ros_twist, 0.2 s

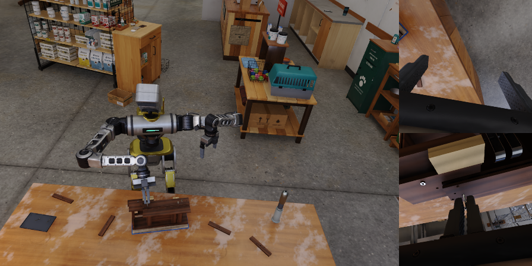R 521 -60 184, 64 7 -77, -3 100 7, 6. L 299 302 300, 0 1 -100, -65 76 1, 110. Base. Camera 1526 -77 1346, -79 20 -58, 20 98 8

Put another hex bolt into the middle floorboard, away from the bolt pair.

right_twist: {linear: {x: -0.001, y: -0.005, z: 0.000}, angular: {x: 0.00, y: 0.00, z: 0.00}}
right_gripper: {position: 0.000}
left_twist: {linear: {x: 0.000, y: 0.000, z: 0.000}, angular: {x: 0.00, y: 0.00, z: 0.00}}
left_gripper: {position: 0.110}
cmd_vel: {linear: {x: 0.000, y: 0.000}, angular: {z: 0.00}}
